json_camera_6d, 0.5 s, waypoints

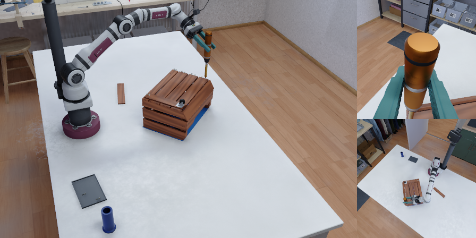R 146 -324 1758, 66 73 -17, -65 45 -61, 31. Camera 1144, 2 -79 -61
{"arm": {"position": [0.146, -0.324, 1.758], "rotation": [0.376, -0.513, -0.771, -0.651, 0.446, -0.615], "gripper": 0.031}}

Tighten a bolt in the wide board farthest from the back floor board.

{"arm": {"position": [0.145, -0.320, 1.762], "rotation": [0.373, -0.515, -0.772, -0.651, 0.448, -0.613], "gripper": 0.001}}
